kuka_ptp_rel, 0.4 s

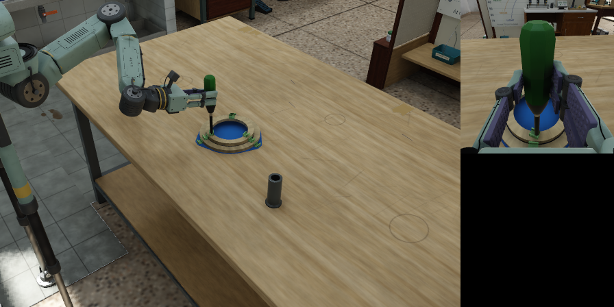R joints -15 106 98 134 157 103 -112, 679 -308 180, 96 -17 -20, -17 -99 1, 33. Torso joints 580. Base. Camera -43 -1311 927, 49 61 -62, 78 -63 0

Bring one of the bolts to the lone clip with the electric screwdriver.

PTP_REL {A1 0.24, A2 -0.20, A3 0.38, A4 -0.48, A5 0.33, A6 -0.25, A7 -0.02}
GRIP(19.7)
